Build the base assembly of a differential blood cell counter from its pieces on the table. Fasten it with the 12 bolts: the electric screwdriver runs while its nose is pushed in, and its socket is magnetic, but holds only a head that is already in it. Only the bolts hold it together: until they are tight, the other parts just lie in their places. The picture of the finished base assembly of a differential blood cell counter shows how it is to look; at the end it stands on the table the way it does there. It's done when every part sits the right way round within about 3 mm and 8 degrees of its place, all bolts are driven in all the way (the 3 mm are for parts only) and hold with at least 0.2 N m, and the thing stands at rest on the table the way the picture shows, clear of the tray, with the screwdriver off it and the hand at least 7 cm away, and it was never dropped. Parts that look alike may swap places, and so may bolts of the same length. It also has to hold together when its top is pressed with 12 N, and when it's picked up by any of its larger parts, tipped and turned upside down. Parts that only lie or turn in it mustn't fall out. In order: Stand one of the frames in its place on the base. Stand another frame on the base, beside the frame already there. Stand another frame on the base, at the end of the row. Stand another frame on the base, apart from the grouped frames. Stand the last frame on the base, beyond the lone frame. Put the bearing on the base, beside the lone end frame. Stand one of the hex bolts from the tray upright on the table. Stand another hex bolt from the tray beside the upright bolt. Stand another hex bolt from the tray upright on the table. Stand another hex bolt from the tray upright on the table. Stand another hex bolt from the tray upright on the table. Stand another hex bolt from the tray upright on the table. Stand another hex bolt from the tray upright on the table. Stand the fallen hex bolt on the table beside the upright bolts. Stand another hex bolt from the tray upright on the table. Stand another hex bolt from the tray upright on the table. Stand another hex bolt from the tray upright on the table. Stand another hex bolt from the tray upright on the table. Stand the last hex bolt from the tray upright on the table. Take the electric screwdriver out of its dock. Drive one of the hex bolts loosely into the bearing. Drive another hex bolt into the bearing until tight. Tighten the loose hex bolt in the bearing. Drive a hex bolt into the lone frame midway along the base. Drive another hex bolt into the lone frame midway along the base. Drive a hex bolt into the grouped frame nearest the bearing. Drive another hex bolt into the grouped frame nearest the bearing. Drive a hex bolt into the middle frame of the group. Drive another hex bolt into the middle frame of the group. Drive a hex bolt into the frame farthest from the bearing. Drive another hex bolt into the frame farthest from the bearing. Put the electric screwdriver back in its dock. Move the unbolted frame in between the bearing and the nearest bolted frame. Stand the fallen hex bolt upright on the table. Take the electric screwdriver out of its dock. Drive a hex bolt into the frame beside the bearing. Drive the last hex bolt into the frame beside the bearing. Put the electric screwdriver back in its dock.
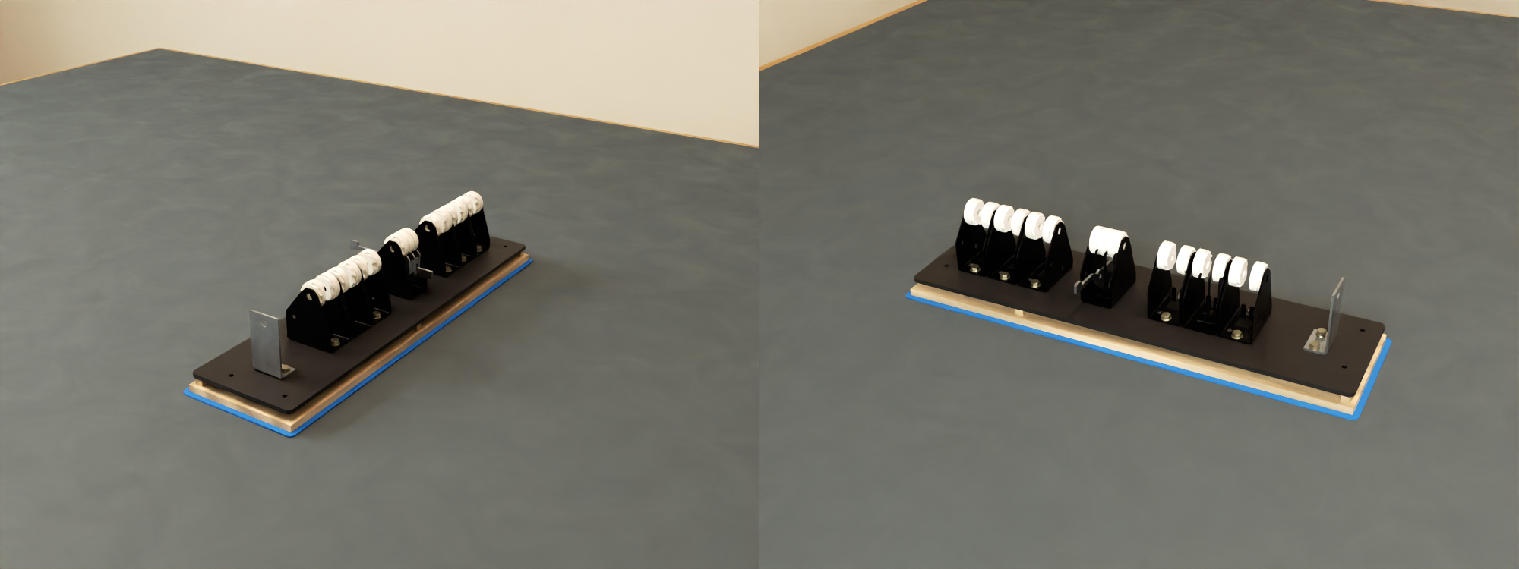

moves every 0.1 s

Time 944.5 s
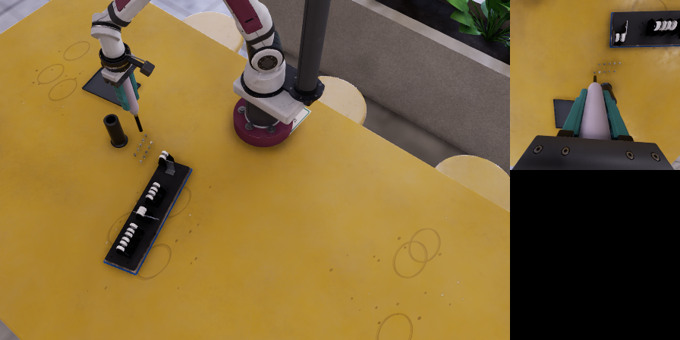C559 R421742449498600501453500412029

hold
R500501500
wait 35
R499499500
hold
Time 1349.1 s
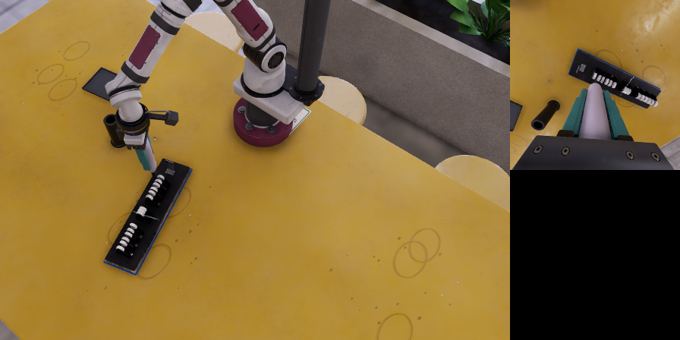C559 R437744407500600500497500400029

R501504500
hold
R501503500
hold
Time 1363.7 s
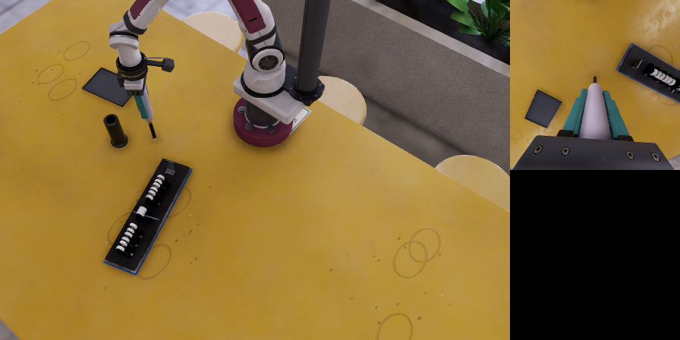C559 R431745446499600500503500400029

R500500500500472500500
R500500500500475500500
R500500500500485500500
hold
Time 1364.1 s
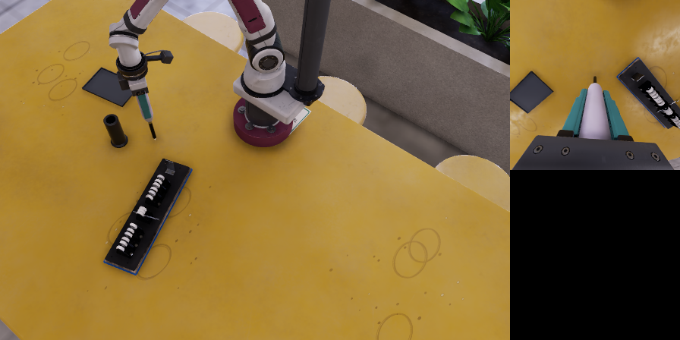C559 R431745446499600500531500405029

hold
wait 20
R500500500500501500500
R500500500500506500500
R500500500500515500500
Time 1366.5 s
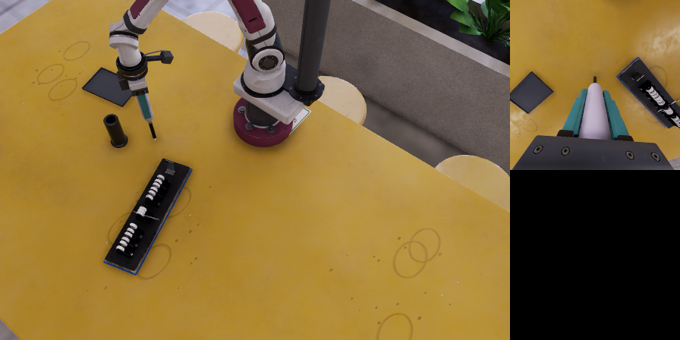C559 R431745446499600500528500404029

R500500500500527500500
R500500500500536500500
R500500500500540500500
R500499500500539500500
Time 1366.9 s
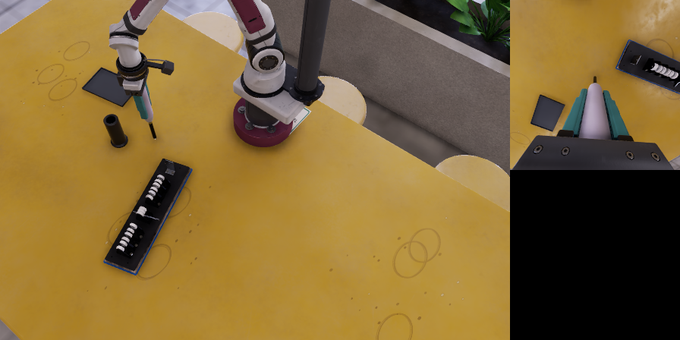C559 R431746446499600501483501402029

R500499500500533500500
R500499500499522500500
R500499500500511500500
hold
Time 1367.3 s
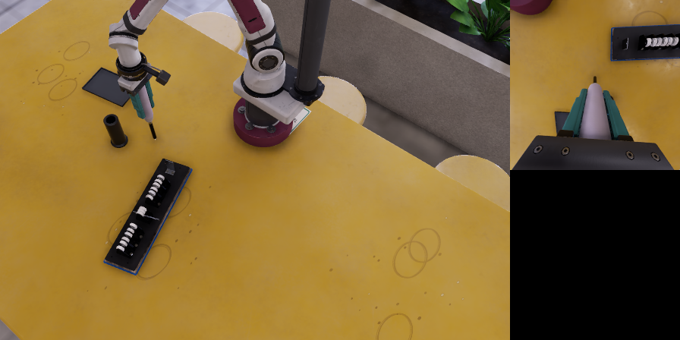C559 R431746446499600501451500413029

hold
hold
hold
hold
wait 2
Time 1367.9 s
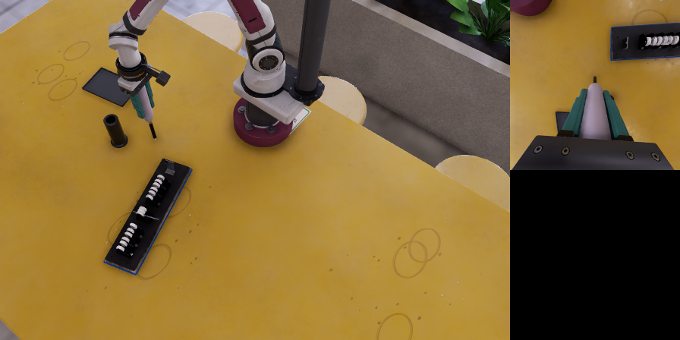C559 R431746446499600501450501413029

hold
hold
hold
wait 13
R500500500
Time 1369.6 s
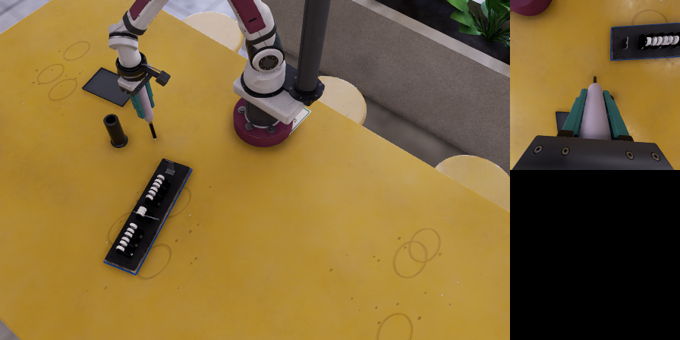C559 R431746446499600501450501413029

R500501500
hold
hold
hold
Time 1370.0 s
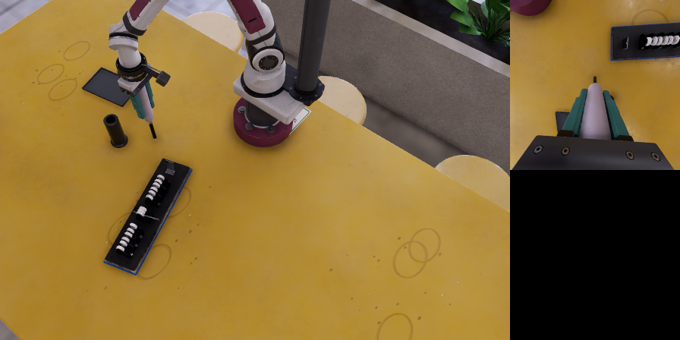C559 R431746446499600501450501413029

hold
hold
hold
hold
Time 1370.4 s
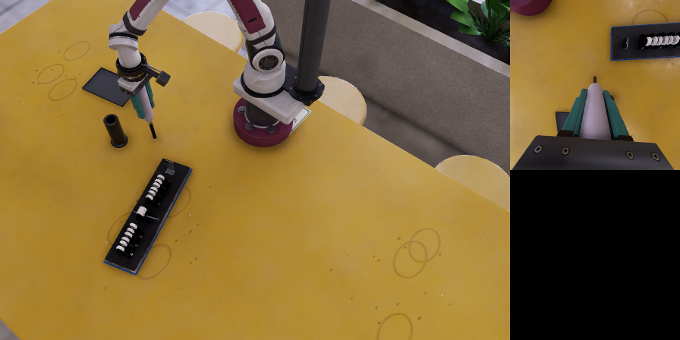C559 R431746446499600501450501413029

hold
hold
hold
hold
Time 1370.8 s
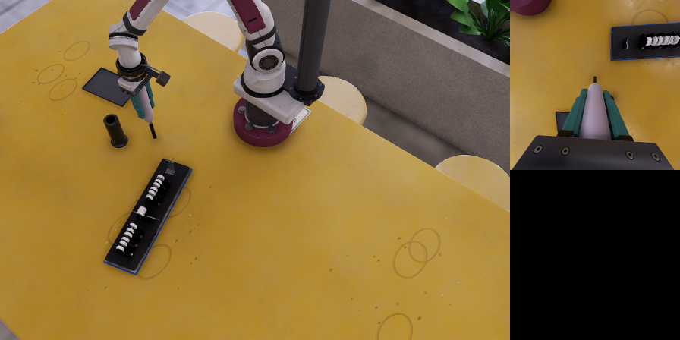C559 R431746446499600501450501413029

hold
hold
hold
hold
hold
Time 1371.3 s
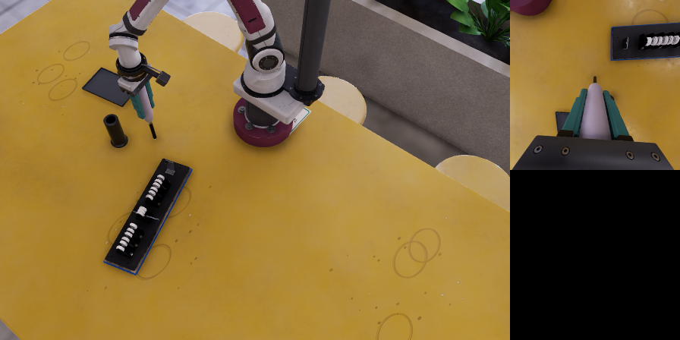C559 R431746446499600501450501413029

hold
hold
hold
hold
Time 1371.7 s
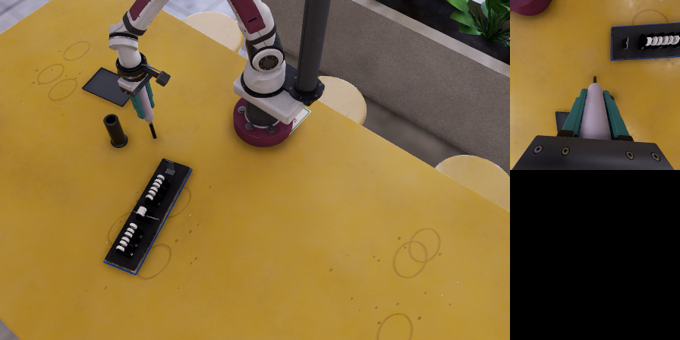C559 R431746446499600501450501413029

hold
hold
hold
hold
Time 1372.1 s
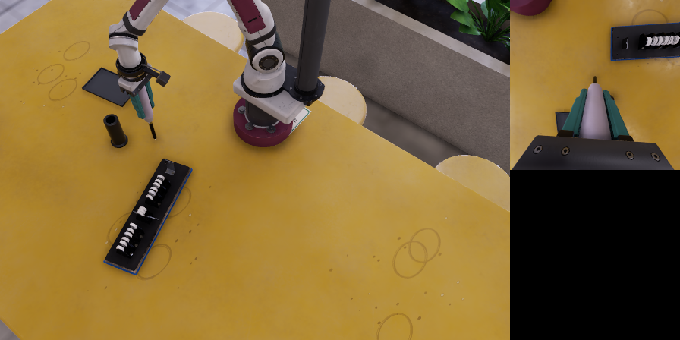C559 R431746446499600501450501413029

hold
hold
R500498500
R500494500
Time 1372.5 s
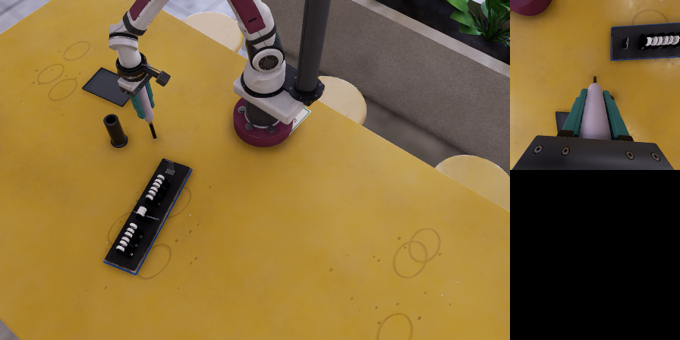C559 R431746446499600501450501413029

R499487497500499500500
R499480492500498500500
R501474481500494500500
R504470470499491500500
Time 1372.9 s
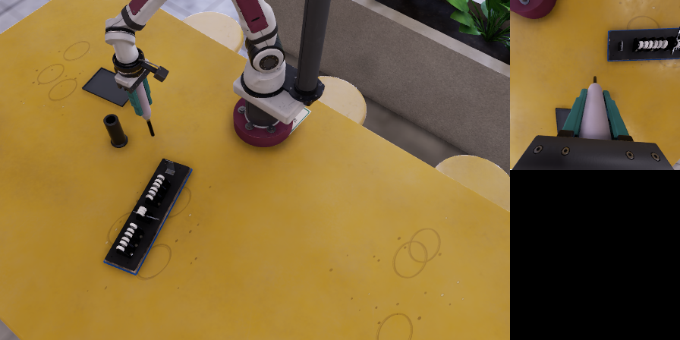C559 R431739443499600502454501411029

R506470462499488500500
R507473458499487499500
R509479455499485499500
R512485453498484499500
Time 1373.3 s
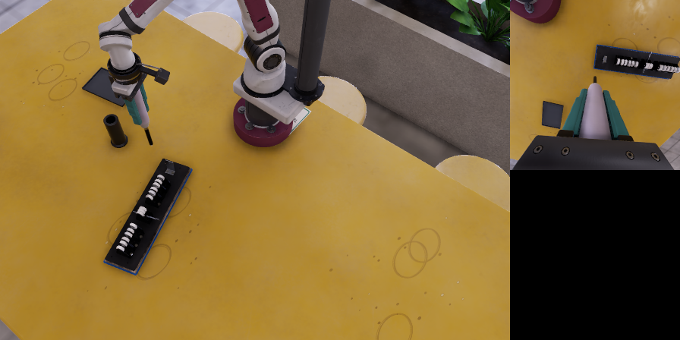C559 R434728426499600502470501404029

R517493454498484499500
R521501455499485499500
R521510462499487499500
R517518470498489499500
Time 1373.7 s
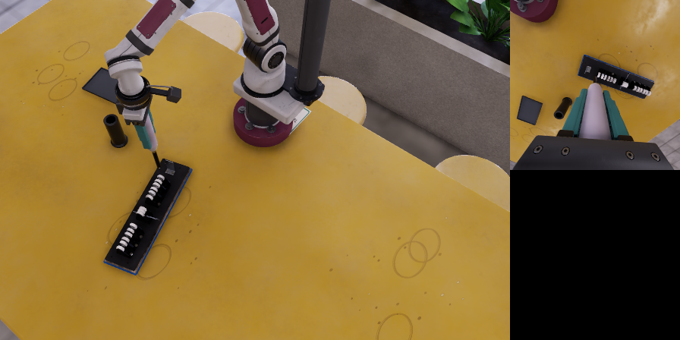C559 R441728409500600501491501400029

R511523482498493499500
R505525492
R500523498
R498518501
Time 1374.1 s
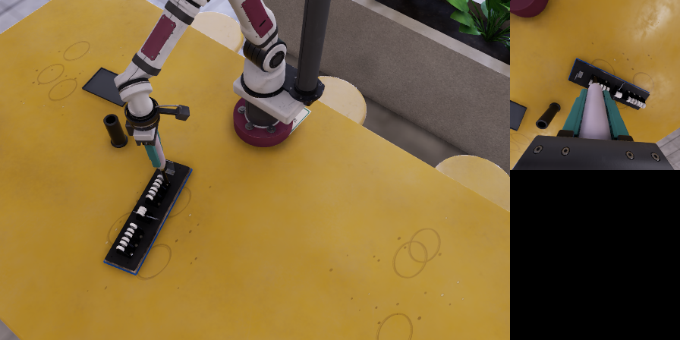C559 R444737404500600500497500400029

R498511501
R500506501
R500502500
hold
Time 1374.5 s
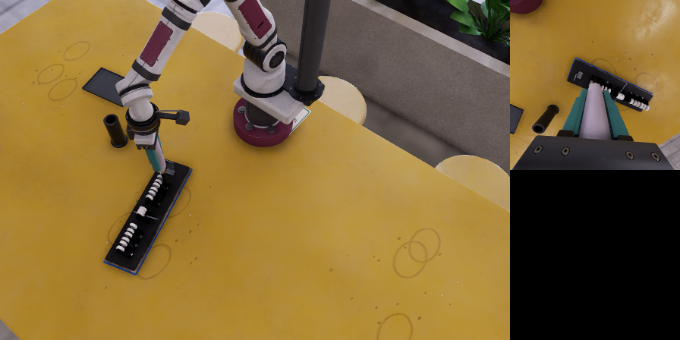C559 R443741404501600499497499400029

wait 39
R500500500
R500500501
R500500501
hold
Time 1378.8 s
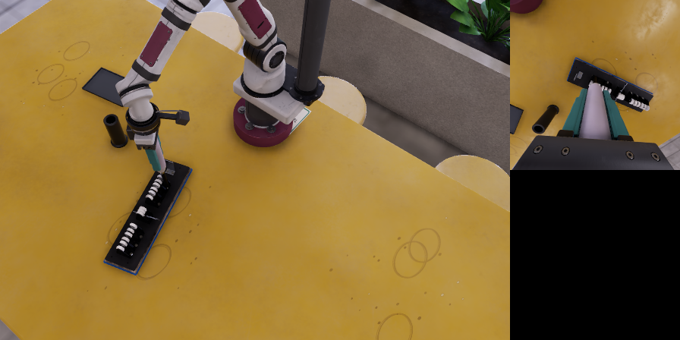C559 R443741404500600499497499400029

R500500500
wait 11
R500500500
R500502500
R500503500
hold
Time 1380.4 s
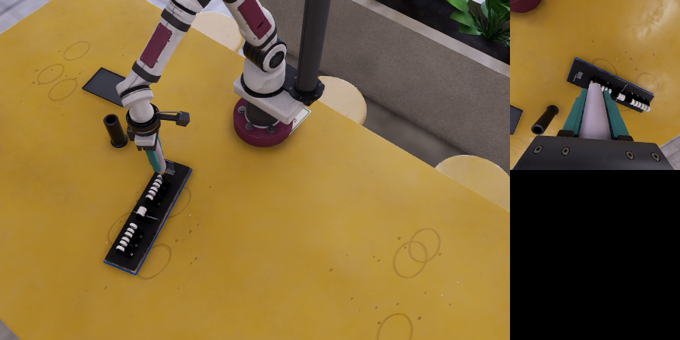C559 R443742404500600499497499400029

hold
hold
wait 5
R500501500
R500503500
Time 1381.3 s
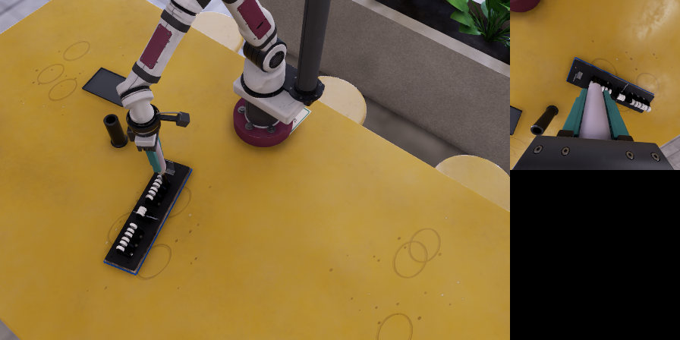C559 R443743404500600499497499400029

R500504500
R500504501
R500504501
hold
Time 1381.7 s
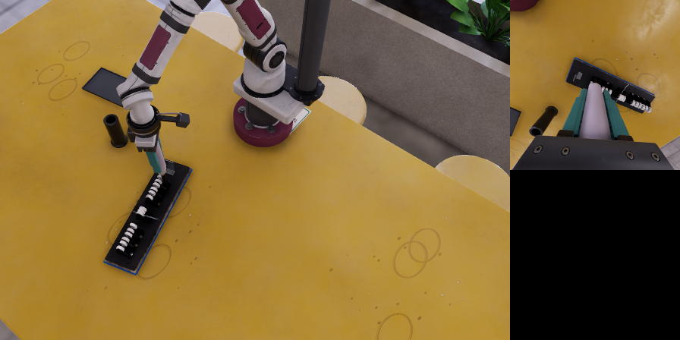C559 R443744404501600499497499400029

R501503500
hold
hold
hold
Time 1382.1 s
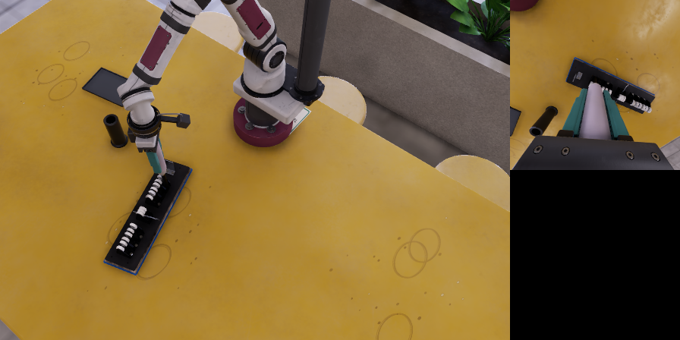C559 R443744404500600499497499400029

hold
R500503500
hold
hold
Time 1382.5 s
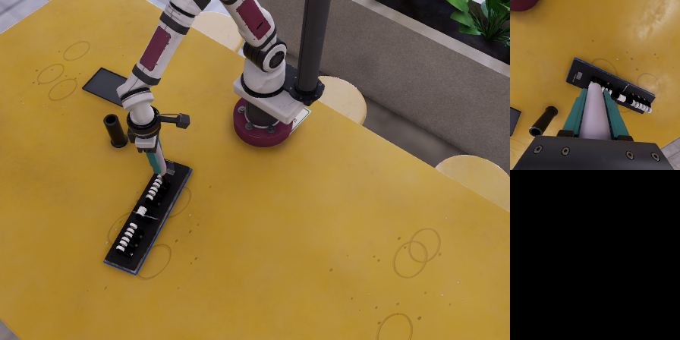C559 R443744404501600499497499400029

hold
R500503501
hold
hold
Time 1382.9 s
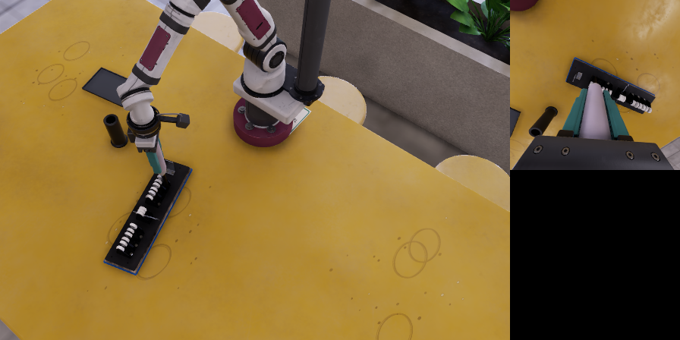C559 R443744404501600499497499400029

R501503500
hold
hold
hold
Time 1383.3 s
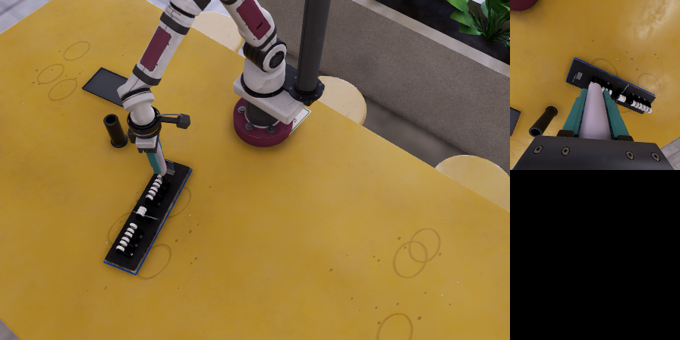C559 R443744404500600499497499400029

R500503501
hold
hold
R501504500
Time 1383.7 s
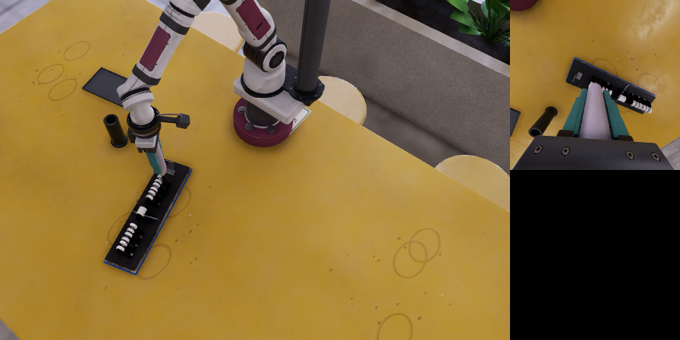C559 R443744404501600499497499400029

hold
hold
hold
hold
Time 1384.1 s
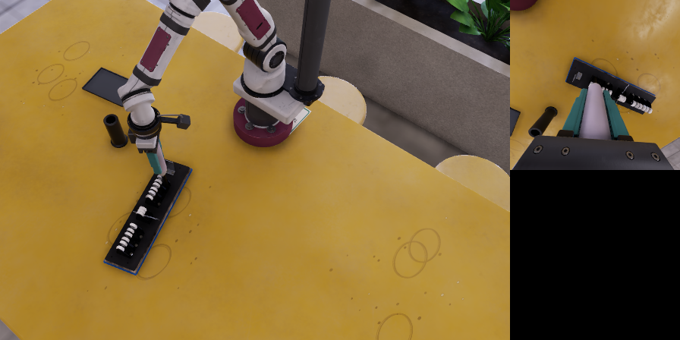C559 R443745404500600499497499400029

hold
hold
R500504501
hold
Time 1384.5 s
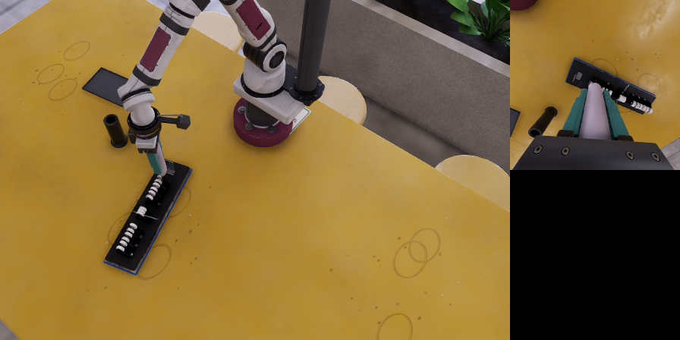C559 R443745404501600499497499400029

hold
hold
hold
hold
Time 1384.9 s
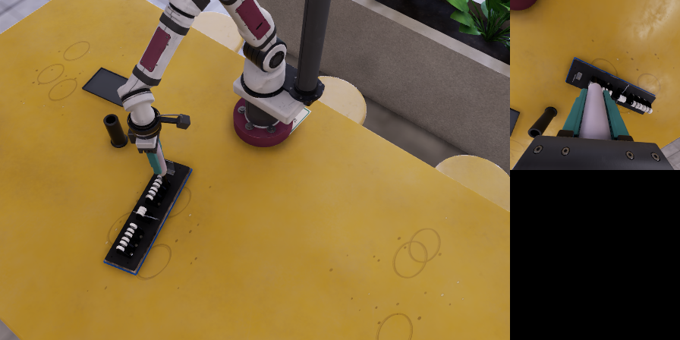C559 R443745404500600499497499400029

hold
hold
hold
hold
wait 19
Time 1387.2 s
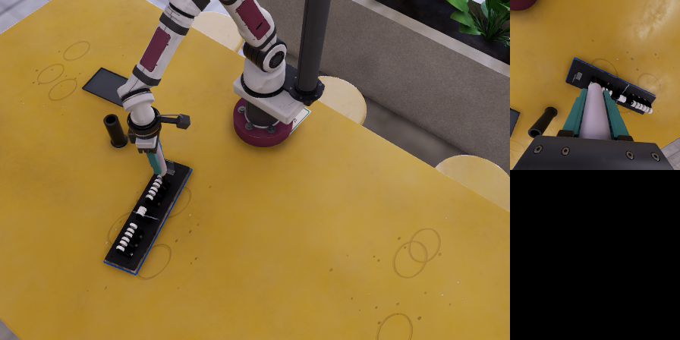C559 R443745404501600499497499400029

hold
hold
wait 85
R500502500
R500500500
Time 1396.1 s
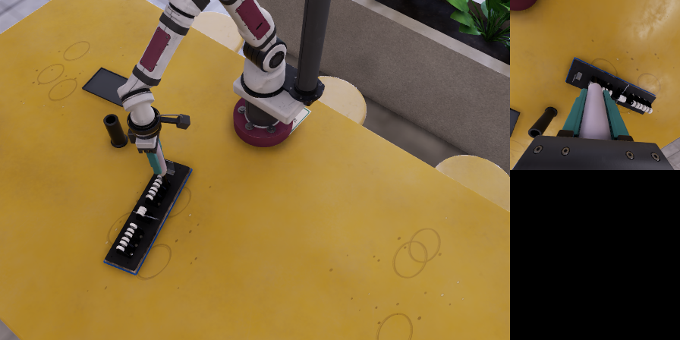C559 R443745404501600499497499400029

R500497501
R501493500
R501487500
R500478500
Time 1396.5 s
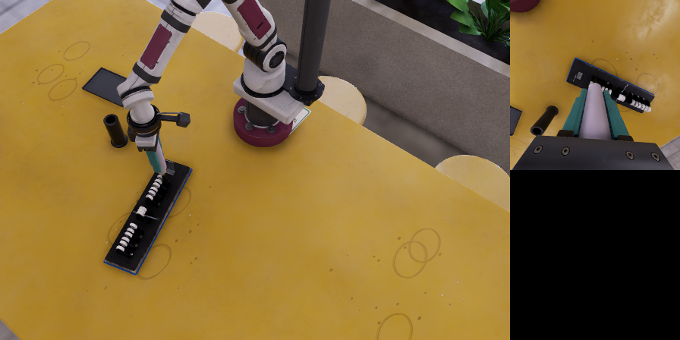C559 R443742404500600499497499400029

R498472501
R494466503500501500500
R488464506500503500500
R477466512500505500500
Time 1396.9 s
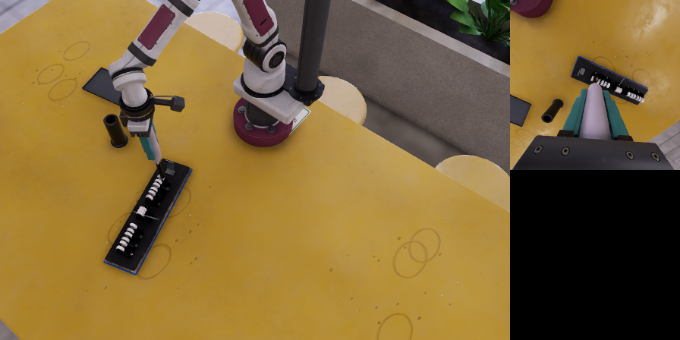C559 R441729406500600499495499400029

R469468518501507500500
R466472524501509501500
R465476528501509501500
R463481531501509501500
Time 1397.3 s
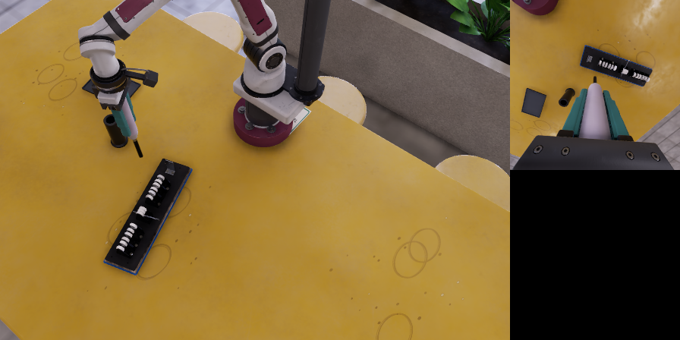C559 R428717415500600499484499401029

R463485534501510501500
R465491538502510501500
R468497541501510501500
R470504543501510501500
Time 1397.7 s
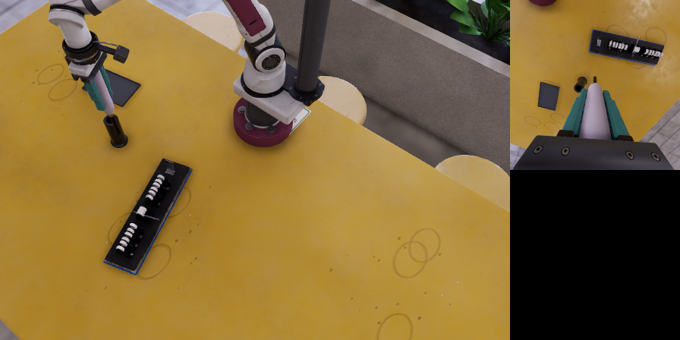C559 R414713429500600499471500404029

R474509541501509501500
R480513535502508502500
R488519526501505501500
R495527514501503501500
